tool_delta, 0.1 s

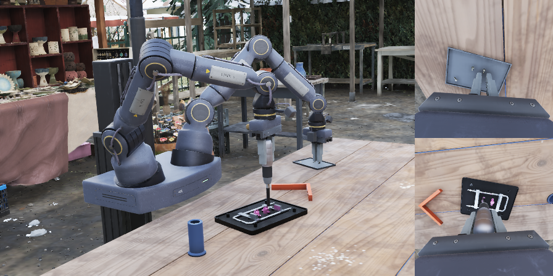R 152 402 1545, 0 100 -1, -58 0 -81, 35. L 407 555 2088, 0 100 1, 65 1 -76, 10. Base. Camera 583, -1 21 98, 100 6 0

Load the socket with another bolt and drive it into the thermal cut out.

R500500500500500500465 L500500500500500500500 B500500500
